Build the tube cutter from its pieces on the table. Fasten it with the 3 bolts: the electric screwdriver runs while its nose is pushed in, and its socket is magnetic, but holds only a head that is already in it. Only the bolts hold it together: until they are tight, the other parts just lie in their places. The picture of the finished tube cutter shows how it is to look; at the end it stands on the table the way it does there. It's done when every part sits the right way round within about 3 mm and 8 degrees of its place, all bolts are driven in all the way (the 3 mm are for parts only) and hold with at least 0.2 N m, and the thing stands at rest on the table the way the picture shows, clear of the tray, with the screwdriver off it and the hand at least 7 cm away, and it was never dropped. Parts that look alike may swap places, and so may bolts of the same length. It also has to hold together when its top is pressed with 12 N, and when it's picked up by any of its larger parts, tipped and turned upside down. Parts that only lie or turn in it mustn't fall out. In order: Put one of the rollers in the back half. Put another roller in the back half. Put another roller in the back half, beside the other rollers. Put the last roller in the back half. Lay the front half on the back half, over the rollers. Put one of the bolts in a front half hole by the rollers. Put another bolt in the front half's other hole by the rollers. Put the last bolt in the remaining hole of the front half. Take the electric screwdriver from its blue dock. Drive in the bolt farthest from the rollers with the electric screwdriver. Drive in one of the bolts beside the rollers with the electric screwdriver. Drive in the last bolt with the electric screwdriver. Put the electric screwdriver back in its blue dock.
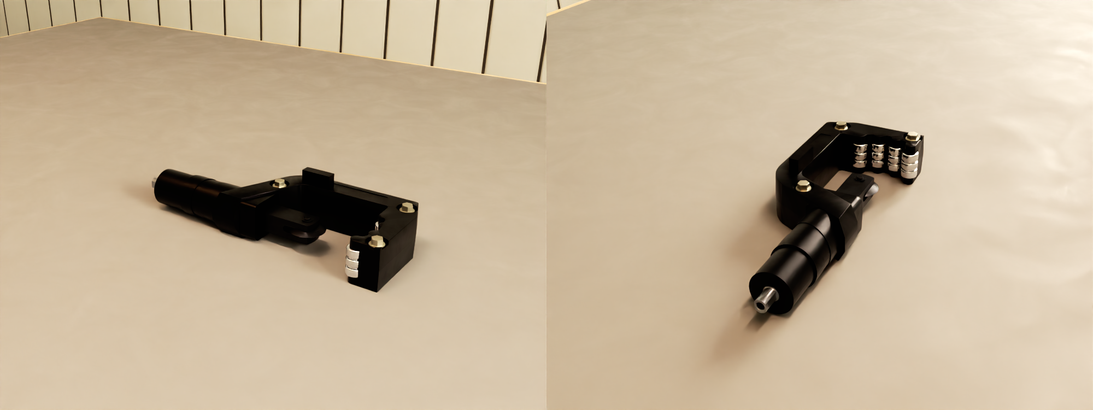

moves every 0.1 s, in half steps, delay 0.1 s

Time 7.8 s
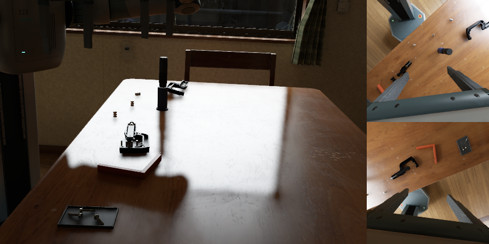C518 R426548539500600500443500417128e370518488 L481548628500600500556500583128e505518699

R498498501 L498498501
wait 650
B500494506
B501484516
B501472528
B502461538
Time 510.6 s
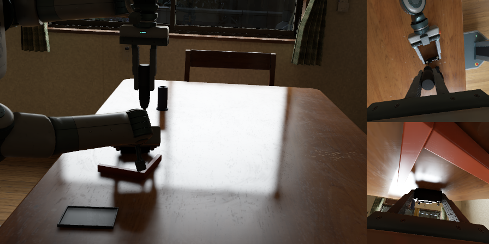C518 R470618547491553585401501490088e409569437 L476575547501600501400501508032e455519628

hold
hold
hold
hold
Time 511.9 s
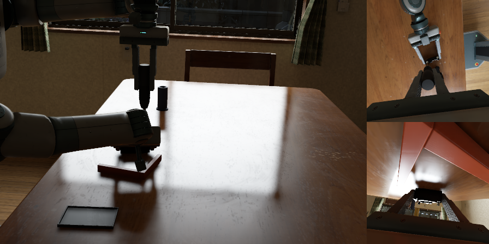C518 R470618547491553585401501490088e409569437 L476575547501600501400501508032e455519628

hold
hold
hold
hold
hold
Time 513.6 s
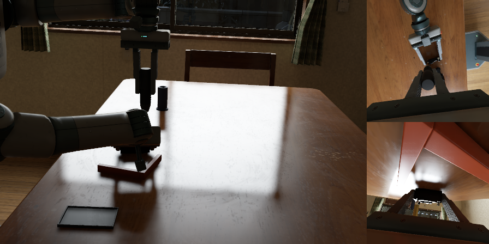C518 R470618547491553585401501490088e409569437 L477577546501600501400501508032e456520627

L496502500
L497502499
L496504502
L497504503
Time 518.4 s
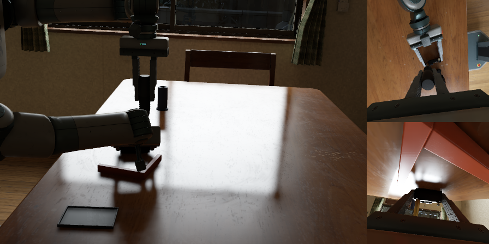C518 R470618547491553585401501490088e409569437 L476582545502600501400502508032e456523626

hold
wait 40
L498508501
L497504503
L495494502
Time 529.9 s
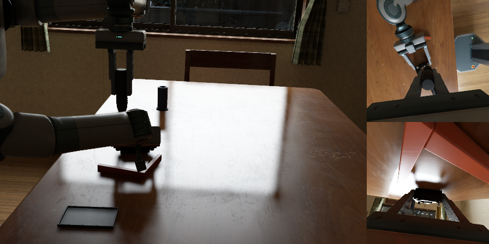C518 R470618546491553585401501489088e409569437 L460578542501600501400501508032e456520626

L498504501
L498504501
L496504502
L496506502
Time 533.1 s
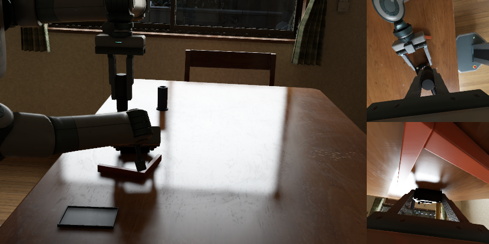C518 R470618546491553585401501489088e409569437 L461581542502600501400502508032e456522626

L496510502
L496512502
hold
hold
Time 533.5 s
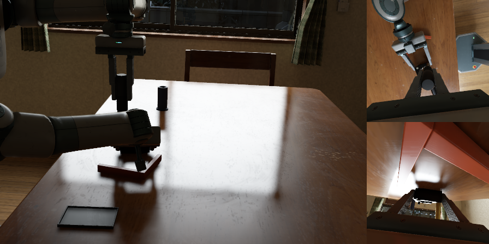C518 R470618546491553585401501490088e409569437 L461582542502600501400502508032e456522626

hold
hold
L496510502
L496510502
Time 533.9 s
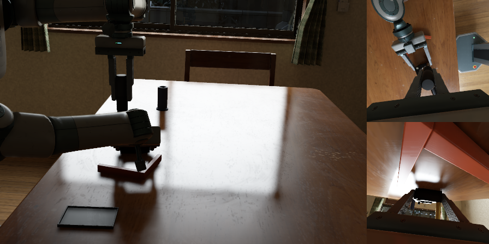C518 R470618546491553585401501490088e409569437 L461582542502600501400502508032e456523626

L496512502
hold
hold
hold
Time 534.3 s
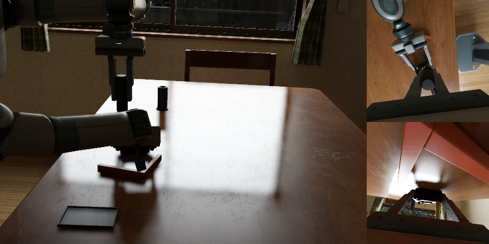C518 R470618546491553585401501490088e409569437 L461582542502600501400502508032e456523626

hold
hold
hold
hold
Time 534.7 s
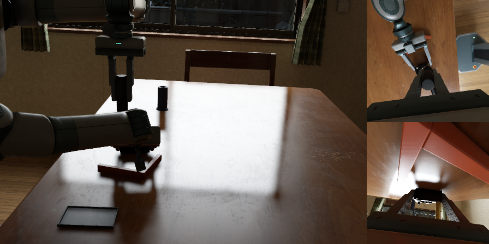C518 R470618546492553585401501490088e409569437 L461582542502600501400502508032e456523626

hold
hold
hold
R499498503
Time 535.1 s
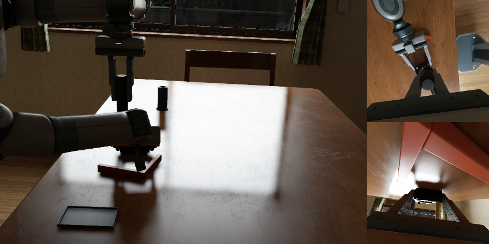C518 R470618546492553585401501490088e409569437 L461582542502600501400502508032e456523626

hold
hold
hold
hold
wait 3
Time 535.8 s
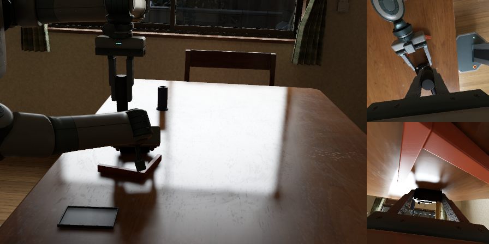C518 R470618546492553585401501490088e409569437 L461582542502600501400502508032e456523626

hold
hold
hold
hold
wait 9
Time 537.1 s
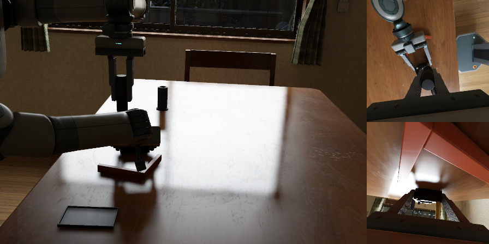C518 R470618546491553584401501490088e409569437 L461582542502600501400502508032e456523626

hold
hold
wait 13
L496506502
L495498502
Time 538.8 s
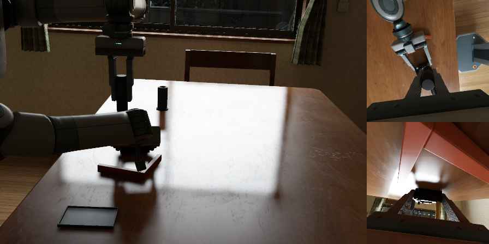C518 R470618546491553584401501490088e409569437 L461582542502600501400502508032e456523626

L496486506
L497468512
L500456529
L507448554
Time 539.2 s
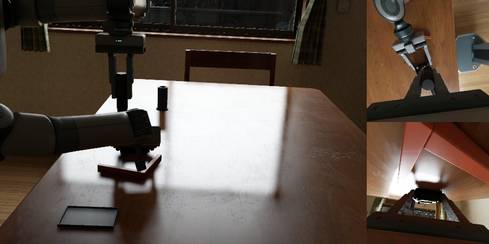C518 R470618546491553585401500489088e409569437 L460580543502600500400502508032e456522627

L514454581
L519464606
L523470619e489484608
L523474625e481468616
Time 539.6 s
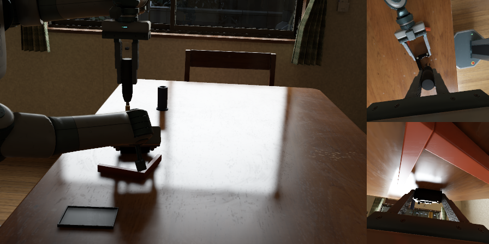C518 R470618546491553584401501489088e409569437 L463572558501600500400501508032e455518639

L526476626
L526476626
L527478624
L528476621
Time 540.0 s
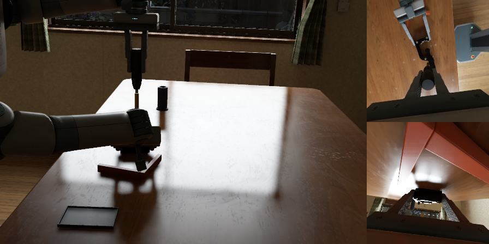C518 R470618546491553584401501489088e409568437 L468569580501600500400501508032e451514659

L525476620
L523478619e458498589
L523480619
L526480622
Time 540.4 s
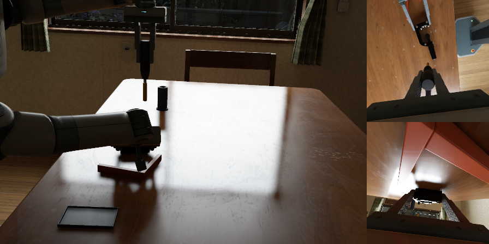C518 R470618546491553584401501489088e409569437 L473565601501600501400501508032e445514677

L529480623e450482579
L529480625
L527480624e448482569
L526478622
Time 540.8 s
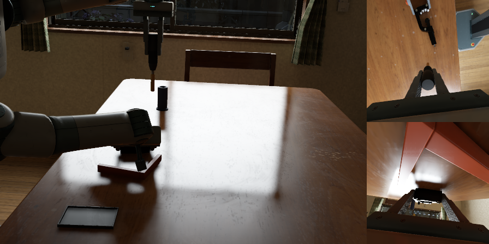C518 R470618546491553584401501489088e409569437 L478562623501600501400501508032e435512692

L526478622
L526478622
L524484617
L520496594
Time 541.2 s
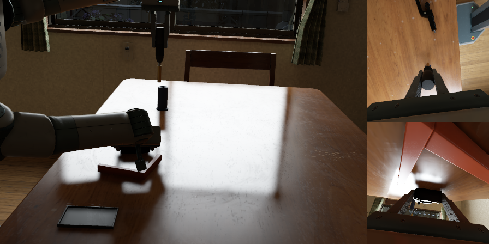C518 R470618546491553584401501489088e409569437 L483559645501600501400501508032e426512703

L515508568
L508514538
L501512517
hold
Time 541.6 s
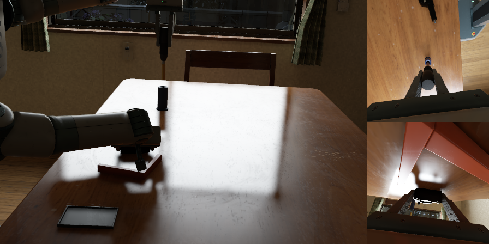C518 R470618546491553584401501489088e409569437 L486560657501600501400501508032e422514708

hold
L497498499
hold
hold
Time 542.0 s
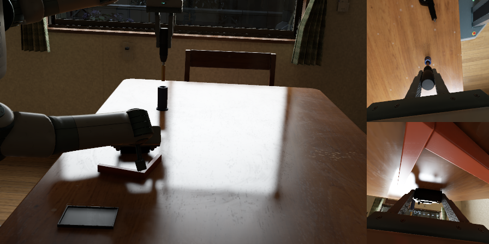C518 R470618546491553584401501489088e409569437 L485561657501600501400501508032e422515709

hold
hold
hold
hold
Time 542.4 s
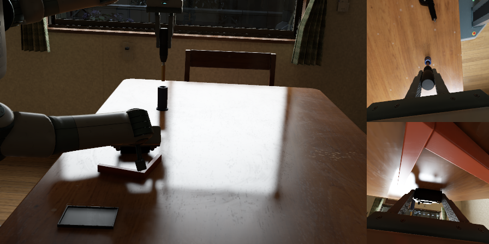C518 R470618546491553584401501489088e409569437 L485561657501600501400501508032e422515709

hold
hold
hold
hold
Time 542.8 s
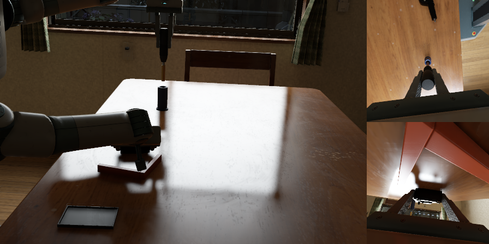C518 R470618546491553584401501490088e409569437 L485561657501600501400501508032e422515709

hold
hold
hold
hold
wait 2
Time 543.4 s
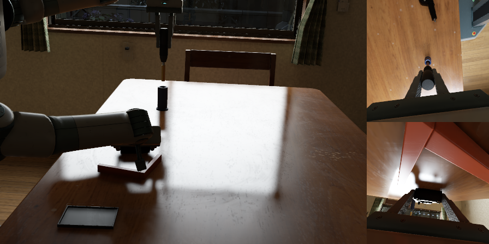C518 R470618546491553584401501490088e409569437 L485561657501600501400501508032e422515709

hold
hold
hold
hold
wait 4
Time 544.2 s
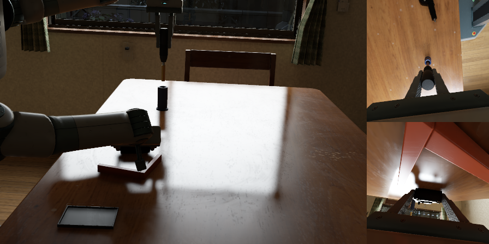C518 R470618546492553584401501490088e409569437 L485561657501600501400501508032e422515709

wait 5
L498498501
L497506499
L495520498
L495544498
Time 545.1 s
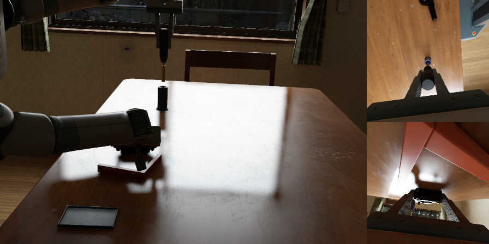C518 R470618546492553584401501490088e409569437 L485562657501600501400501508032e422515709

L496564500e497524508
L495578502
L495580502
L496568502
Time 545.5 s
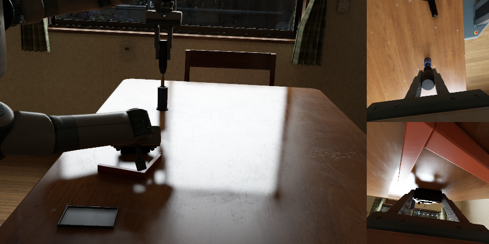C518 R470618546492553584401501490088e409569437 L485574657501600501400501508032e421519710

L498550501
L498530501
L497518499
L497512499
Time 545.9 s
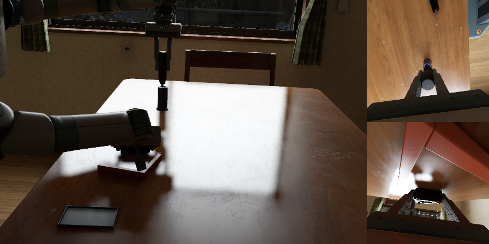C518 R470618546492553584401501490088e409569437 L485584657501600501400501508032e420524711

L497508499
L498506501
L498506501
L497508499
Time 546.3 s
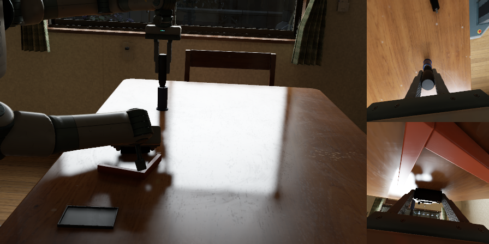C518 R470618546492553584401501490088e409569437 L485586657501600501400501508032e420525711

L498508496
hold
hold
hold
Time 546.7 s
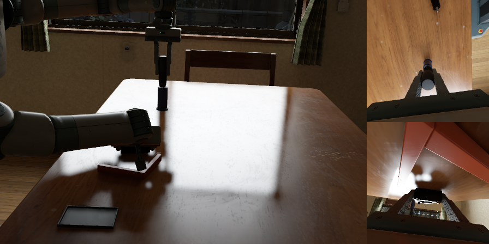C518 R470618546492553584401501490088e409569437 L485587657501600502400501508032e420525711

hold
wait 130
L496498500
L496502500
R498498501500500500519 L496506500500500500525
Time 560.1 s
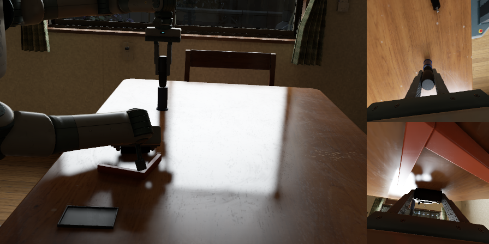C518 R470618546492553584401501490088e409569437 L485587657501600501400501508032e420525711

L496506500
hold
hold
R497496499 L498496501
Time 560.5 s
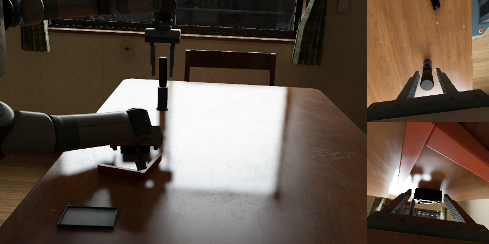C518 R470618547491553584401501490107e409569437 L485589657501600502400501508057e420526712

R497488499 L497488499
R497476497 L499474498
R498456496 L498454496
R499438494 L498436496
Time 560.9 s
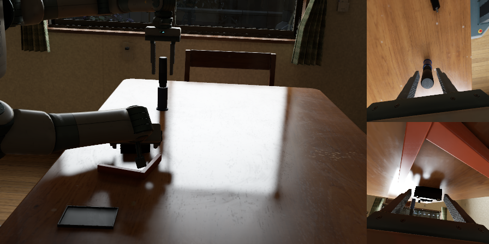C518 R470616547491553584401500490107e409568437 L485586657501600501400501508057e420525711

R501426487 L498424496
R499422478 L498416496e508462488
R498420461 L497418497
R499420448 L496424500
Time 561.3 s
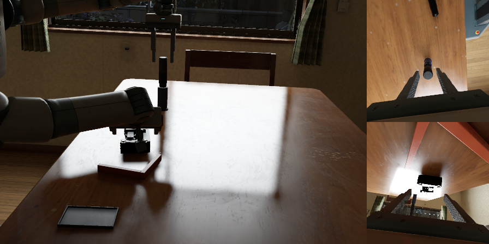C518 R470603544492553584401501490107e409562434 L485573656501600501400501508057e421520710

R498420437 L496440502
R498424433 L497456503
R496428432 L499476503
R494434437e478464475
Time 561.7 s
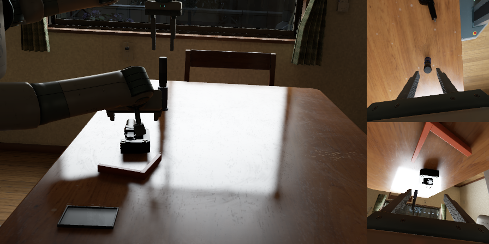C518 R470590533492553584401501490107e405556429 L485563657501600501400501508057e421515709

R493448450
R492464468
R495482485
hold
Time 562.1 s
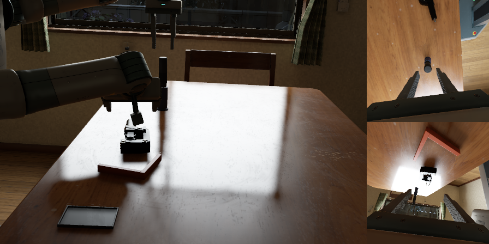C518 R469581524492553584401501490107e401550424 L485562657501600502400501508057e421515709

hold
hold
hold
hold
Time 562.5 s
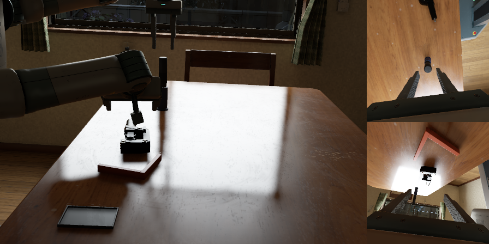C518 R469581524491553584401501490107e401550424 L485563657501600502400501508057e421515709

hold
hold
hold
hold
